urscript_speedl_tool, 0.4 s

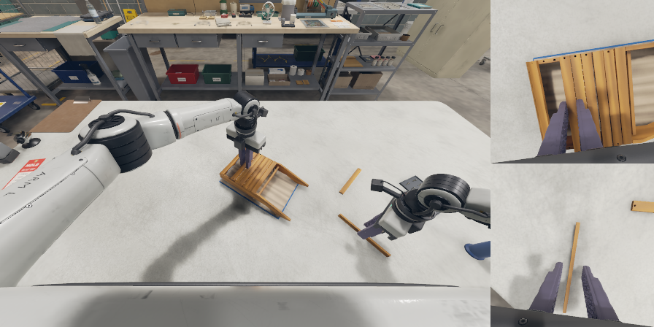R 394 554 157, 0 100 0, 77 0 64, 34. L 2 513 402, 0 100 0, 82 0 -57, 16. Base. Head 0 52. Camera 590, 0 79 62, 100 0 0

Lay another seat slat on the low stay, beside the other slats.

speedl(in_tool([0.000, 0.000, 0.000, 0.00, 0.00, 0.00]), a=5) # right
rq_move(188) # right
speedl(in_tool([-0.001, -0.002, 0.003, 0.00, 0.00, 0.00]), a=5) # left
rq_move(232) # left
set_base([0.000, 0.000, 0.000])
set_head([0.00, 0.00])
